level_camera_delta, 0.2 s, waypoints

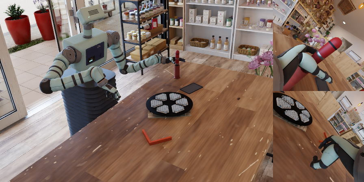R -199 860 1467, 0 100 0, 89 0 -45, 18, tips 14 18 91, 14 60 92, 5 36 62. L 271 859 1994, 55 0 -83, -83 -7 -55, 81, tips 13 11 103, 18 -89 104, 3 -90 105. Base. Camera 1007, -3 48 88, 100 7 0

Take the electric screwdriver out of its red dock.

R500500500500500500501t500500500m500500500 L507500489500500500500t500500500i499501500m500500499 B500500500
